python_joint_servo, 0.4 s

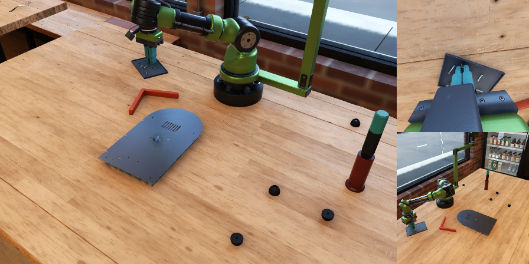R joints 33 69 -79 114 50 86 10, 13 -385 15, 0 0 -100, -5 100 0, 6. Camera 968 527 720, -63 -45 -63, -58 81 0
arm.servo_j([0.573, 1.208, -1.377, 1.984, 0.868, 1.503, 0.172])
arm.gripper.move(0.006)

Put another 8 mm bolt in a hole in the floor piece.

arm.servo_j([0.538, 1.128, -1.408, 2.005, 0.794, 1.527, 0.144])
arm.gripper.move(0.000)
